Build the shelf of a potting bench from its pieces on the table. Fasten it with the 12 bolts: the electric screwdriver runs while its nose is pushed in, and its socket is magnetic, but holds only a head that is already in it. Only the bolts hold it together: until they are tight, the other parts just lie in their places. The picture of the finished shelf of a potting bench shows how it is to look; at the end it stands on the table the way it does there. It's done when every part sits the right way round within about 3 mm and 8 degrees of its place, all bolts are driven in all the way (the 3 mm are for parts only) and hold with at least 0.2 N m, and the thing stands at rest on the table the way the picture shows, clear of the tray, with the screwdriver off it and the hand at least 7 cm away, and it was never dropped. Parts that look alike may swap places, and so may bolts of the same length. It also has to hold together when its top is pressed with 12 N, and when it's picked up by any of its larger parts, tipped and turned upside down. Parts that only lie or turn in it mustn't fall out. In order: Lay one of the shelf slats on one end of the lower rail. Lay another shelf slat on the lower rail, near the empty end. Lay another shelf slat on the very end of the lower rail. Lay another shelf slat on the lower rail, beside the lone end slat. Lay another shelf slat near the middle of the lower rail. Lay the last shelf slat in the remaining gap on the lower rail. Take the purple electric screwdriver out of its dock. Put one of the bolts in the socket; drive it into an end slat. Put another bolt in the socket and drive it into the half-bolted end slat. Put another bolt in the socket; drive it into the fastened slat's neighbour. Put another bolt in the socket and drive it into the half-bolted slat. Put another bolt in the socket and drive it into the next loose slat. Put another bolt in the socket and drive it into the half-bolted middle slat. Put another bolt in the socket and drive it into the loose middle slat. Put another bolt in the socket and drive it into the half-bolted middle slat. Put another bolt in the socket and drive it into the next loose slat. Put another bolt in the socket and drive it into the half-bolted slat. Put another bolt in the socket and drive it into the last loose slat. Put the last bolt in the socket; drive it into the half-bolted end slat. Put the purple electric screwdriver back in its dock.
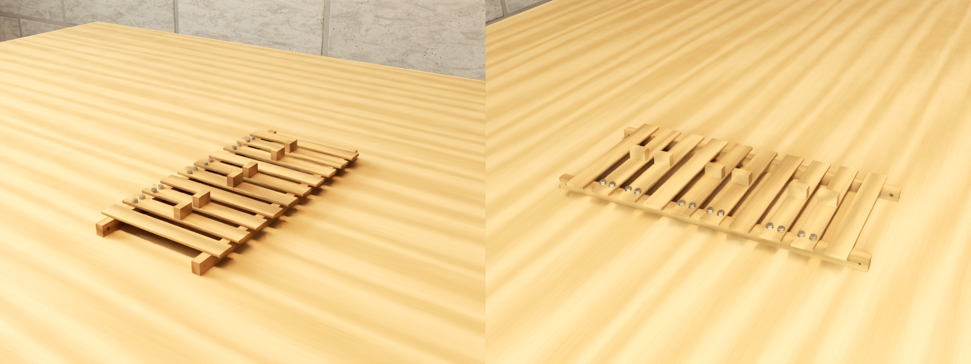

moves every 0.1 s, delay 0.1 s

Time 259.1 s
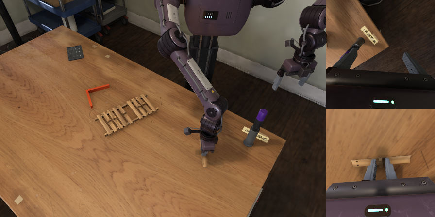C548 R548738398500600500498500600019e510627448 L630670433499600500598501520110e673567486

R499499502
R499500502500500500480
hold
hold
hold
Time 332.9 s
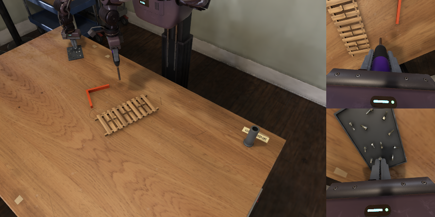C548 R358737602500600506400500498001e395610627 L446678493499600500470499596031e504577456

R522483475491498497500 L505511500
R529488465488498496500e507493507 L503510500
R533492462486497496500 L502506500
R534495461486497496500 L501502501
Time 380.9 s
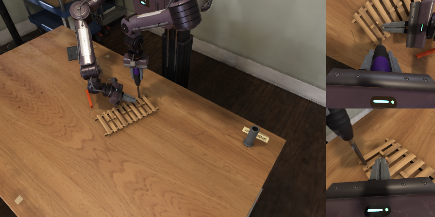C548 R468729471586551503502503400001e406641532 L470701482499600500401499514031e520594441

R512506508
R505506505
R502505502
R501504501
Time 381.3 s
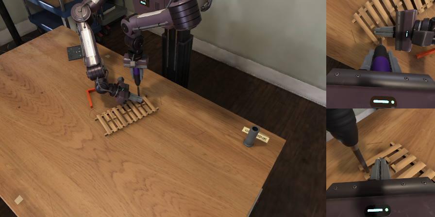C548 R474732474586550503504499400001e406644533 L470701482499600500401499514031e520594441

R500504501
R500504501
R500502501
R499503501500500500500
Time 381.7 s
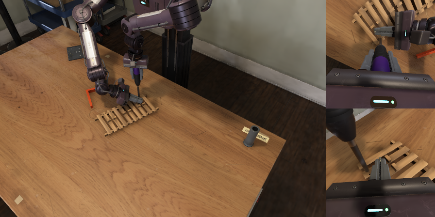C548 R474734474587550503504499400001e407645533 L470701482499600500401499514031e520594441

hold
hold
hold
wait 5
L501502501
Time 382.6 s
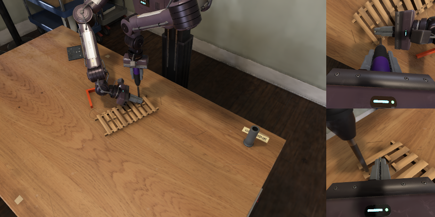C548 R474734474587549503504499400001e408645532 L470701482499600500401499514031e520594441

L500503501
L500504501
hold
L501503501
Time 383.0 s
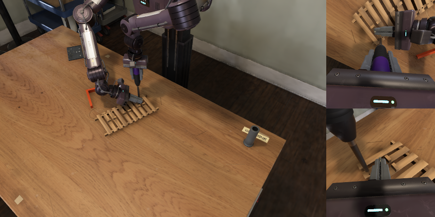C548 R474734474587549503504499400001e408645532 L470701482500600500401500514031e519594442

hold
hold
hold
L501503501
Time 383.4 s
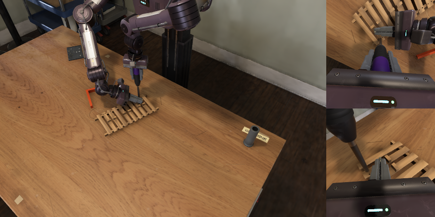C548 R474734474587549503504499400001e408645532 L470701482499600500401499514031e519595441

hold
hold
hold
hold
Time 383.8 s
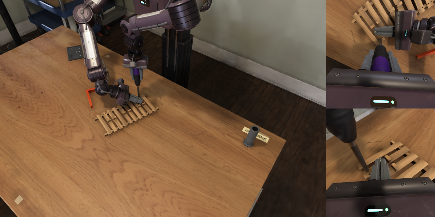C548 R474734474587549503504499400001e408645532 L470702482499600500401499514031e519595441

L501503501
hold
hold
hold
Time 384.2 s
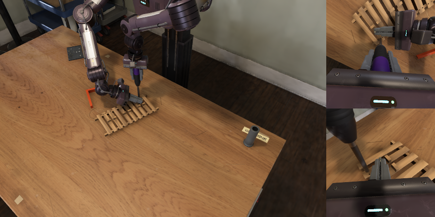C548 R474734474587549503504499400001e408645532 L470702482499600500401499514031e519595441

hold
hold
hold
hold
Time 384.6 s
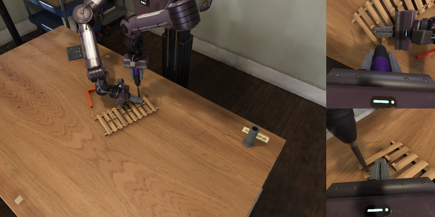C548 R474734474587549503504499400001e408645532 L470702482499600500401499514031e519595441

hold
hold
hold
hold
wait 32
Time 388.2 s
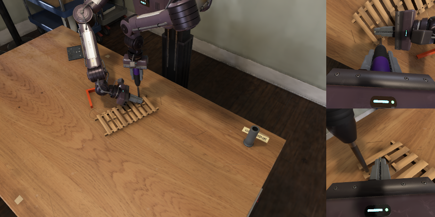C548 R474734474587549503504499400001e408645532 L470702482499600500401499514031e519595441

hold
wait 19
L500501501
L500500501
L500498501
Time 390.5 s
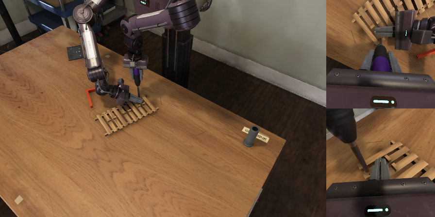C548 R474734474587549503504499400001e408645532 L470702482500600500401500514031e519595442

L500497501
L501495501
L501491501
R500501501 L500486501
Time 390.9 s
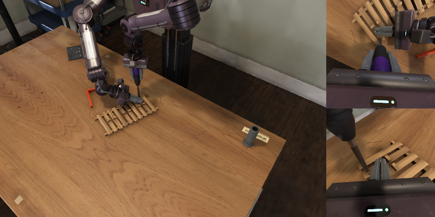C548 R474734474587549503504499400001e408645532 L470701482500600500401500514031e519594442

R500500502 L500486501
R501498502
R500495501
R499492499
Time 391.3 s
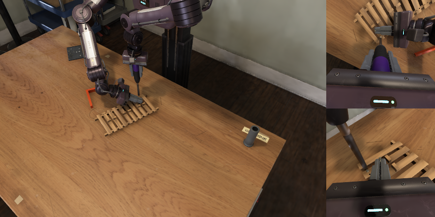C548 R475734474587550503504500400001e407645533 L470696482500600500401500514031e521592442

R495490497500501501500
R488489493500504502500
R479490490500508504500
R471492490500514506500
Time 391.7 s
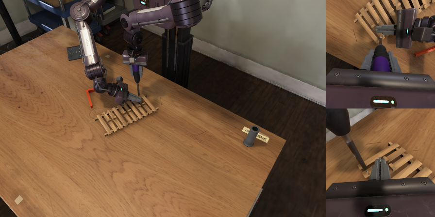C548 R472730472586551501501500400001e404642534 L470696482500600500401500514031e521592442

R467495493500519507500
R468497498499523506500
R470499503498525505500 L500497502
R473499506497526503500 L500493502
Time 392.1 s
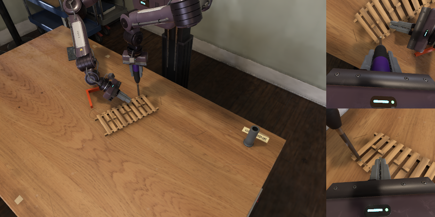C548 R458728469578559478474499403001e394641547 L470696482500600500401500514031e521592442

R476499509496527501500 L499489502500503500500
R478499512495527499500 L495486503500509500500
R481499515493526496500 L489484505499515500500
R484499518492525494500 L483484508499523500500e484485510
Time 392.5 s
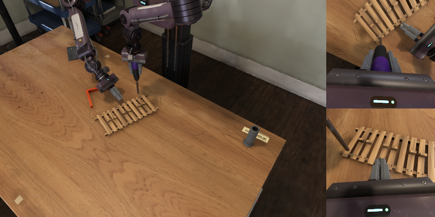C548 R447727473561559447438493422001e387644571 L469692483500600500402500520031e521589442

R488498521491524492500 L478485510500529500500
R492497524489522491500 L476486510500531500500
R496497525489520491500 L477488511500532500500
R501497524490516491500 L478489510500532501500
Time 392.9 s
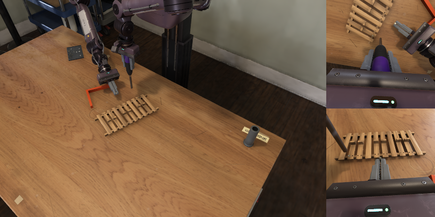C548 R441727482542544421413493450001e390648592 L460686487500600500418500557031e513584447

R506498522492512492500 L478490510500531501500e483489515
R510499518494508495500 L481492509501527500500
R511499513496504497500 L485495507500522500500
R510499506497502498500 L488499505500518501500
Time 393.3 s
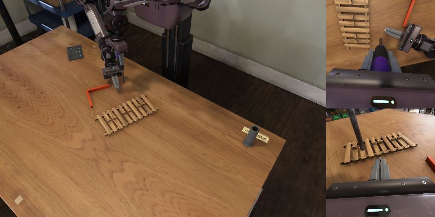C548 R442726492529530409405498469001e395652602 L450682492500600500452500588031e505579454

R508500501 L493503504500512501500
L498504502500506500500
L501504501
L501502500
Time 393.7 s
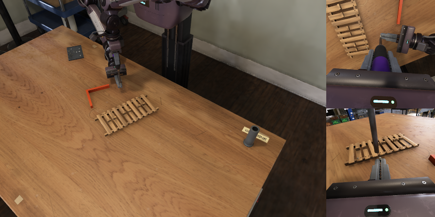C548 R445726493528527408404499471001e396654602 L446684493500600500471500596031e501579457

hold
hold
R501499500
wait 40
L500501500
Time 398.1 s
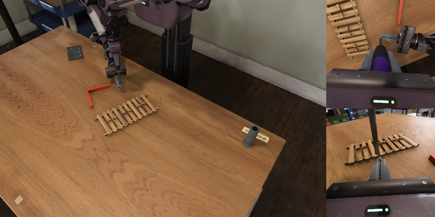C548 R445726493528527408404499470001e396654602 L446684493500600500471500596031e501580457

L498504499
L498505499
L499504500
L501502500
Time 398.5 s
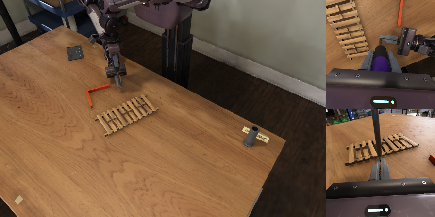C548 R445726493528527408404499470001e396654602 L444687493500600500471500596031e500581457

L502501500
L502501500
hold
hold
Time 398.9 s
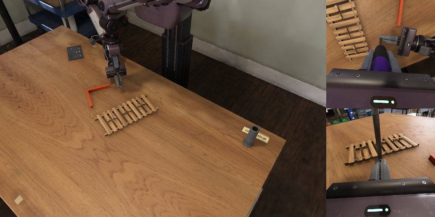C548 R445726493528527408404499470001e396654602 L444688493500600500471500596031e499582457

L502499500
hold
hold
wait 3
L501498500500496500500
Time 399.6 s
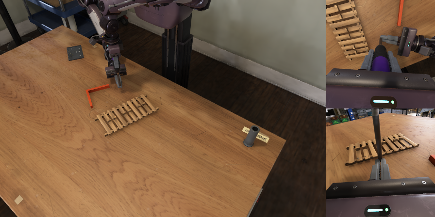C548 R445726493528527408404499470001e396654602 L445688493500600500471500596031e499582457

L501498500500484500500
L502499500500471500500e499506497
L502498500500459500500
L502498500500452500500
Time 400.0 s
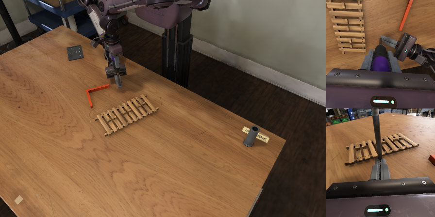C548 R445726493528527408405499470001e396654602 L445688493500600500442500582031e499584456

L502499500500451500500
L502498500500452500500e501512496
L502498500500457500500
L503498500500465500500
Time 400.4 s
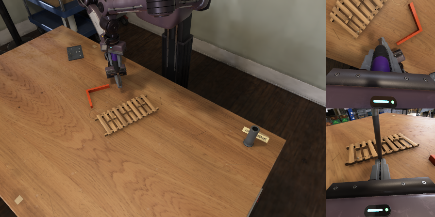C548 R445726493528527408404500470001e396654602 L445688493500600500402500522031e500589453

L502498500500475500500e500503499
L502499500500486500500e498494503
L502499501500500500500e497488506
L502499501499508500500
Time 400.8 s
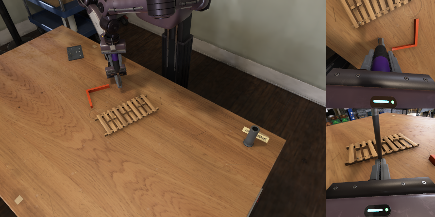C548 R445726493528527408405499470001e396654602 L445688492500600500400500491031e500590452

hold
L502498500500502499500
hold
hold
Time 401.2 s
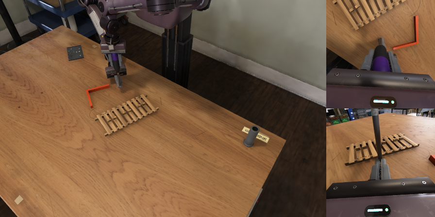C548 R445726493528527408405500470001e396654602 L445688493500600500400500498031e500588453

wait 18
R501499500500500500514
R501499500500500500507
hold
hold
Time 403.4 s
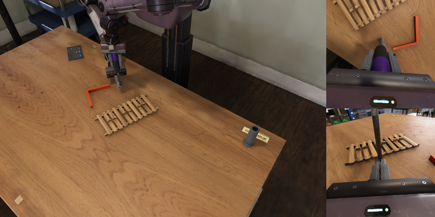C548 R445726493529527408405500470001e396654602 L445688493500600500400500498031e500588453

hold
hold
R501500502
R501500503
R500499506
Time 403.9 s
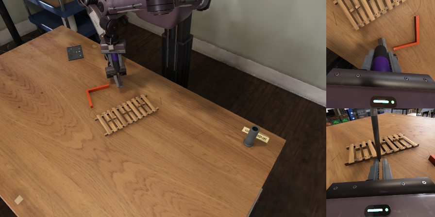C548 R445726493528527408405500470007e396654602 L445688493501600500400501498031e500588453

R498499510 L501499500500500501500
R496499516 L501497500
R494499523 L503493500
R490499529503502496500 L508491497500501500500
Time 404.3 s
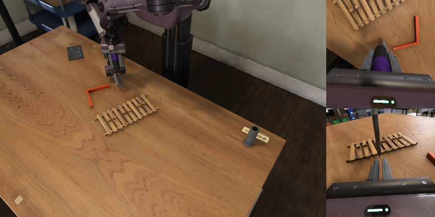C548 R443726498528527408404499470007e396651605 L445688493500600500400500498031e500588453

R483500533509504489500 L517493493500503500500
R477501533514507483500 L526497489500505500500
R474501530516510480500 L535502484500507500500
R473500528517511478500 L537505483500507500500e531497486
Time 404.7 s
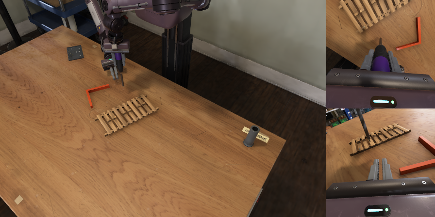C548 R436726512527534410404518477007e394642614 L451686490500600500400500503031e506586450

R473500527518512477500 L533505485500506500500
R473500527518514478500 L526505489500505500500
R473499526518515478500 L520507492500503499500
R473500526518516478500 L513507495500502500500
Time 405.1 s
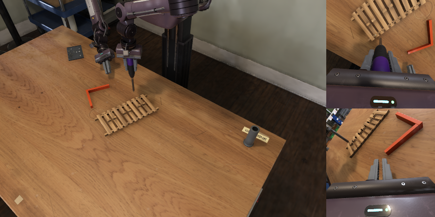C548 R423726524525548416415552504007e393628621 L465688483500600500401500512031e519586444

R474501526518517479500 L507506498500501500500
R474501527518518480500 L503504500
R473500526517519481500
R473499526517521482500 L501499500
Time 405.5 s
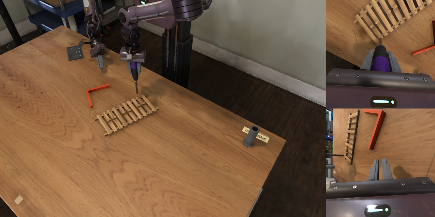C548 R411727536522562425441570540007e393617625 L468692481500600500401500514031e521588443

R473500526517522482500
R473500526516522483500
R473500527516523484500
R474500527516524485500
